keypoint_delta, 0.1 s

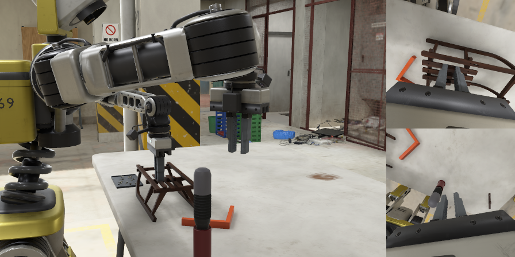R 93 174 832, 0 100 0, 86 0 -52, 17. L -101 338 1194, 0 100 0, -32 0 95, 17. Base. Camera 447, 0 16 99, 100 0 0

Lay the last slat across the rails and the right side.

R500500500 L500502500505500484495500516
